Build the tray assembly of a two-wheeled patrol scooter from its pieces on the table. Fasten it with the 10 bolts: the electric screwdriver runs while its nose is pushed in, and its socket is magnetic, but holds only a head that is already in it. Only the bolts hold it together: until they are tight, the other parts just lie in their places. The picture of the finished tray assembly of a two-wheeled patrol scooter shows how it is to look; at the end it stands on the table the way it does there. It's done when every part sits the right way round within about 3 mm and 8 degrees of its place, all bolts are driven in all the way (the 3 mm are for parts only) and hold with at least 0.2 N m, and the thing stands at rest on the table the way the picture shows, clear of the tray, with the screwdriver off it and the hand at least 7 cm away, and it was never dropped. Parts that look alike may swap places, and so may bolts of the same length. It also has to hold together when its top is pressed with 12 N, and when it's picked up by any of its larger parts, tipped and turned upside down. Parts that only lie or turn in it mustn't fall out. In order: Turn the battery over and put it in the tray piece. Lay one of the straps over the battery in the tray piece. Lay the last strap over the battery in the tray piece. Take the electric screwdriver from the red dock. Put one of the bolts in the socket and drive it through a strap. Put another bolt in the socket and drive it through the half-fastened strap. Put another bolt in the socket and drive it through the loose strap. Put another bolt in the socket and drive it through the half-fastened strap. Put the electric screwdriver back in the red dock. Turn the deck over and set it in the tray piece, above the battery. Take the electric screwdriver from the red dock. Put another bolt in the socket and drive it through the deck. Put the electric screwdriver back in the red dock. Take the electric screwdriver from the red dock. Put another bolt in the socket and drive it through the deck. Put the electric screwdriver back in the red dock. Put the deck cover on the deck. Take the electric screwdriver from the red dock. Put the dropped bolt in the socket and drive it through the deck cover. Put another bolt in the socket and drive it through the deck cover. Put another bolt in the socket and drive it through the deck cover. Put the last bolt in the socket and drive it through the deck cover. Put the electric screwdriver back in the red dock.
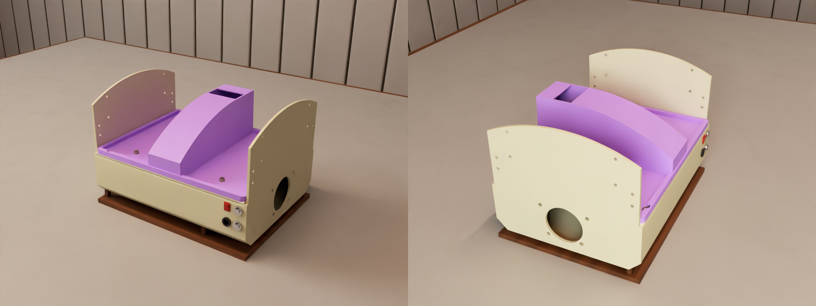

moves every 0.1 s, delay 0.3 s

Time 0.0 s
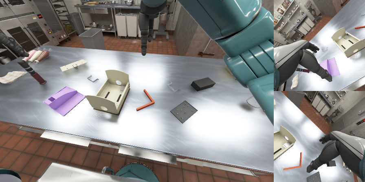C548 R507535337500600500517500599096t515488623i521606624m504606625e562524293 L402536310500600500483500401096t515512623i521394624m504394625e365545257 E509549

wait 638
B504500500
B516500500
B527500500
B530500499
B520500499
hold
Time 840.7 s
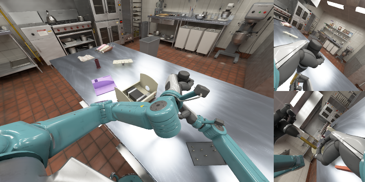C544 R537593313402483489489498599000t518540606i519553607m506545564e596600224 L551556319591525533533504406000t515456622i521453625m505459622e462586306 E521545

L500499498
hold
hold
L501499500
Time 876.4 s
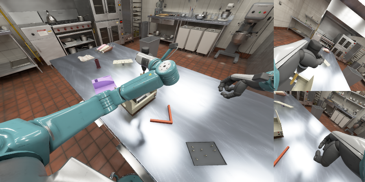C544 R594575322473596508529500596003t518534607i518559608m507543574e625550229 L512552371522525594597506476000t515456622i521453625m505459622e464578311 E521545

R504503501499501495500 L482497528500483500500
L484503524499485500500
L488513518499489500500e508482503
L492526511500493500500e501493502
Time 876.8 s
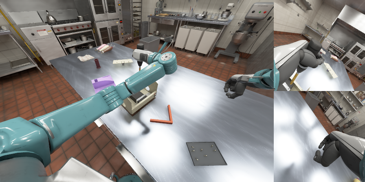C544 R606580325500600500537500593003t518534607i518559608m507543574e623548235 L502552385494524597600505505000t515456622i521453625m505459622e471572312 E521545

L495537505
R500500500 L499544501e498514495
L501544499
L501542499e501508495
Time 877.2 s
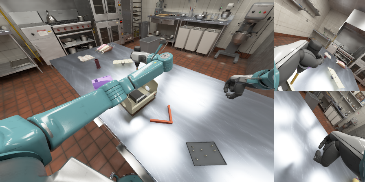C544 R606580325501600500537500593003t518534607i518559608m507543574e623548235 L497560392479524595598506520000t515456622i521453625m505459622e475566313 E521545

L503542499
L503533500
L503525500e512508488
L501515500
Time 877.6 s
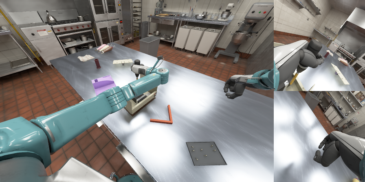C544 R606580325500600500536500593003t518534607i518559608m507543574e623548235 L497579392479523595598506520000t515456622i521453625m505459622e475571310 E521545

hold
hold
L501499499499500499500
hold
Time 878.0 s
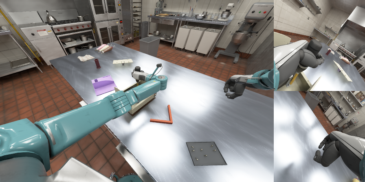C544 R606580325500600500536500593003t518534607i518559608m507543574e623548235 L497588392479524595598506520000t515456622i521453625m505459622e479574306 E521545

hold
hold
hold
hold
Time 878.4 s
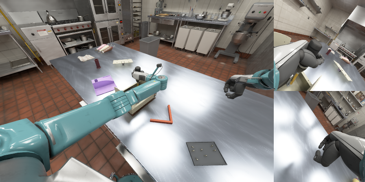C544 R606580325500600500536500593003t518534607i518559608m507543574e623548235 L498588392479524595598505520000t515456622i521453625m505459622e479574306 E521545

hold
hold
hold
hold
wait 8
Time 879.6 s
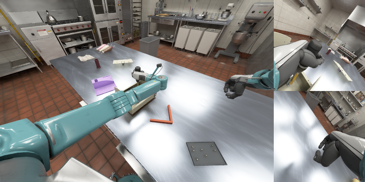C544 R606580325500600500536500593003t518534607i518559608m507543574e623548235 L498588392479524595598505520000t515456622i521453625m505459622e479574306 E521545

hold
hold
hold
hold
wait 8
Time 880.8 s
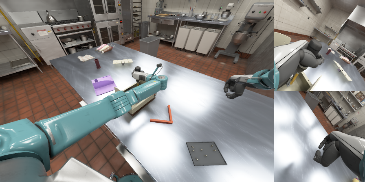C544 R606580325500600500536500593003t518534607i518559608m507543574e623548235 L498588392479524595598505520000t515456622i521453625m505459622e479574306 E521545

hold
hold
hold
hold
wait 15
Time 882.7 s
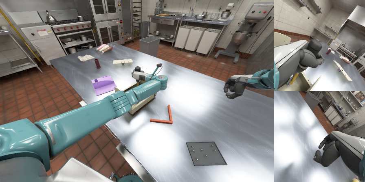C544 R606580325500600500536500593003t518534607i518559608m507543574e623548235 L498588392479524595598505520000t515456622i521453625m505459622e479574306 E521545

hold
hold
hold
hold
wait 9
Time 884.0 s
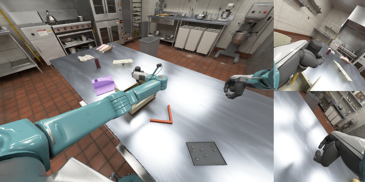C544 R606580325500600500536500593003t518534607i518559608m507543574e623548235 L498588392479524595598505520000t515456622i521453625m505459622e479574306 E521545

hold
hold
hold
hold
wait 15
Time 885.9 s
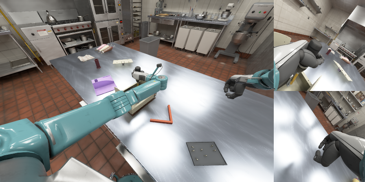C544 R606580325500600500536500593003t518534607i518559608m507543574e623548235 L498588392479524595598505520000t515456622i521453625m505459622e479574306 E521545

hold
hold
hold
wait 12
L499500500
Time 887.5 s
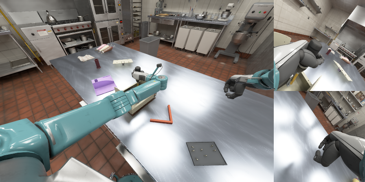C544 R606580325500600500536500593003t518534607i518559608m507543574e623548235 L498588392479524595598505520000t515456622i521453625m505459622e479574306 E521545

L498502499499500500500
L497504498
L497504497
L498504498
L499504499
L500503500e503503496
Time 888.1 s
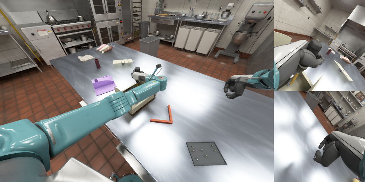C544 R606580325500600500536500593003t518534607i518559608m507543574e623548235 L497590391479525595598505520000t515456622i521453625m505459622e478575306 E521545

L500502500
L500502500
L500501500
L500501500
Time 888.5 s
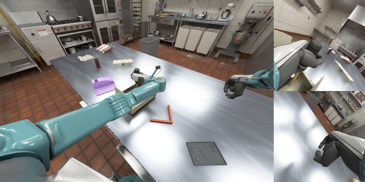C544 R606580325500600500536500593003t518534607i518559608m507543574e623548235 L496591391479525595598505520000t515456622i521453625m505459622e478577305 E521545

hold
L500501499
Le502502496
L500501500
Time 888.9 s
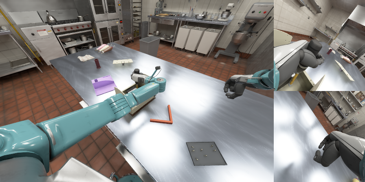C544 R606580325500600500536500593003t518534607i518559608m507543574e623548235 L496592391479525595598505520000t515456622i521453625m505459622e478577305 E521545

L500502500
L500502500
L500499500
hold
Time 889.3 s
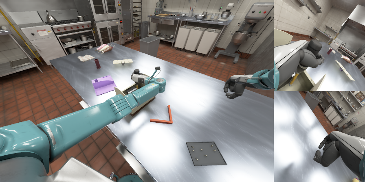C544 R606580325500600500536500593003t518534607i518559608m507543574e623548235 L496593391479525595598505520000t515456622i521453625m505459622e479578304 E521545

hold
hold
hold
hold
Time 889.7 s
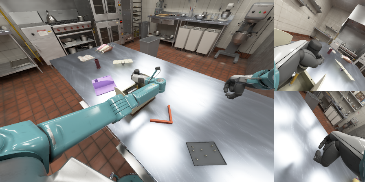C544 R606580325500600500536500593003t518534607i518559608m507543574e623548235 L496593391479525595598505520000t515456622i521453625m505459622e479578304 E521545

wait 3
L499500500
hold
L499501500
L499501500
L499501499
L499501498
L500500498
L501500499
L502500500
